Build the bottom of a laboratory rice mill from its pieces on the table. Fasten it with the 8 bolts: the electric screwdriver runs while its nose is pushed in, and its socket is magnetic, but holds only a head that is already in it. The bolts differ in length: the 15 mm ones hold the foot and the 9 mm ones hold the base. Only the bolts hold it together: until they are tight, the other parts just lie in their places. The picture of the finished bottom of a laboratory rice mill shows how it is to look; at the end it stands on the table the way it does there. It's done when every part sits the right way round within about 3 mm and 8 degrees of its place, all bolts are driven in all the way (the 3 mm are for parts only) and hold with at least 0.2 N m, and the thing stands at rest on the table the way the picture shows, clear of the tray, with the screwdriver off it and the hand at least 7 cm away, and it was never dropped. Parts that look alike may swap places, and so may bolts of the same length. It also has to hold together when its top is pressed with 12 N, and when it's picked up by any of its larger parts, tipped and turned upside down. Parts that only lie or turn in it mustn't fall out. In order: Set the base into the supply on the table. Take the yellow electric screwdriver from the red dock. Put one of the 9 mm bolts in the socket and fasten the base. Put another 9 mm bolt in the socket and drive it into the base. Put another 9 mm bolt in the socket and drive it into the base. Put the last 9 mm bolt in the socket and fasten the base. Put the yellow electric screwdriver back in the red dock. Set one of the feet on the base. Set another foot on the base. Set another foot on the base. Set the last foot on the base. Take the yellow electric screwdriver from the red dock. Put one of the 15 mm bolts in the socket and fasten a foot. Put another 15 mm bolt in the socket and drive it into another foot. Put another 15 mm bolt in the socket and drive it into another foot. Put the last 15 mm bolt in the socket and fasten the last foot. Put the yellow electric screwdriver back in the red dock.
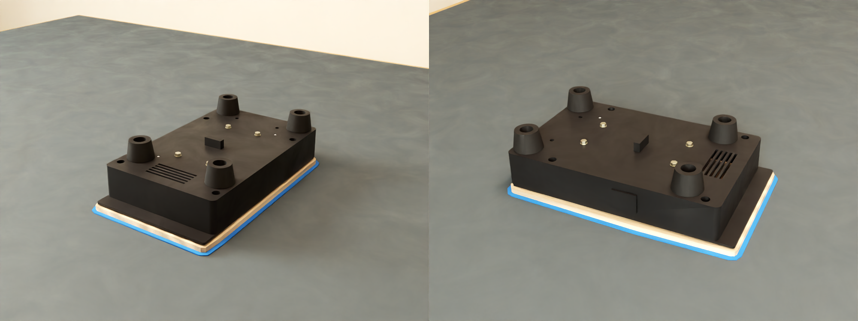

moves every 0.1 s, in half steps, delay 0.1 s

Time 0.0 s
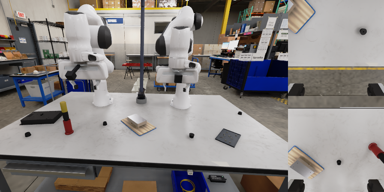C520 R435543391500600500400500508080e411463505 L540552410500600500600500493080e576458515

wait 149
R498500501
R494498505 L498504504501494504500
R483498511500500500497 L496510511500486510500
R467500520 L494520521503476516500
R451504528500498500494 L492528528505466525500
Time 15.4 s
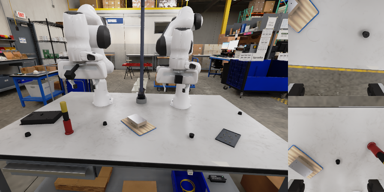C520 R433543393500600500400500507077e410462506 L540554411495600501600505500080e577457516

R433508538 L489538537510454534500
R420514548500496500496 L487544544515444540500
R411518553 L482548551521440545500
R408520555500498500496 L479546553527440545500
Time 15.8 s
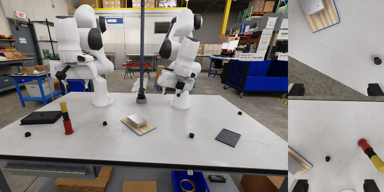C520 R418546401500600499400500505070e408459514 L537562420470595503589527536080e577457519

R405526555500498500500 L479548553533442546500
R404530554500496500496 L482550554537444545500
R410532554 L484552552544448544500
R415530557501498502497 L484550552547452544500
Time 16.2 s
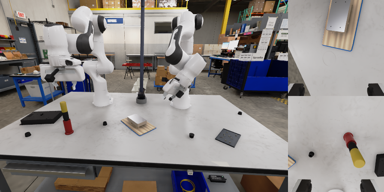C520 R398551413500600499400500502062e404458524 L533572431439579504554537576080e579457519

R414530556501498502500 L484550552550458544500
R413528552500498500496 L485548551550462542500
R411530553500498500500 L489540543547472534500
R411530553501496502496 L493528532539480528500
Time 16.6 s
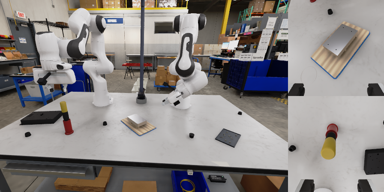C520 R380557424501600499400501501055e402457531 L529582442417555505517517597080e580458509

R411532553 L494518521528488521500
R410530551500498500497 L496510514517492514500
R410534551500498500500 L498504507508496506500
R413536552500498500496
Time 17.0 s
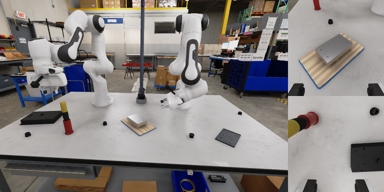C520 R361564435501600500400501498048e400457533 L528586446410542506507501600080e580460500

R414540553501498502500
R414540553500498503496
R416544552501498502500
R417544548500498500496
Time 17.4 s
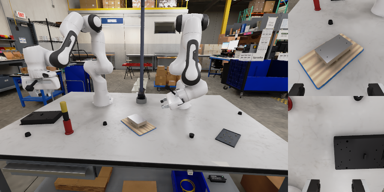C520 R343572447500600500400500496040e397457531 L528586446410542506507500600080e580460500

R417548548500498500500
R416550546498498501497
R421556542500498503500
R428560539501498502500
